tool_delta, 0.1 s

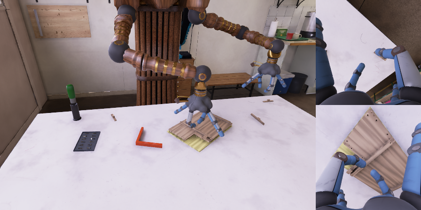R 213 573 832, 2 100 -1, 73 -1 69, 26, tips 0 -23 162, 146 0 158, 0 23 162, -146 0 157. L 735 515 1202, -1 100 0, -7 0 100, 53, tips 0 42 179, 146 0 158, 0 -30 180, -146 0 158. Base. Camera 629, 1 48 88, 100 -1 0

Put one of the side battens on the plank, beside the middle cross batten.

R501500500500500500501t500500500i499500500m500500500r500500500 L457510526500499488482t500487499i500500500m500507499r501500500 B500500500
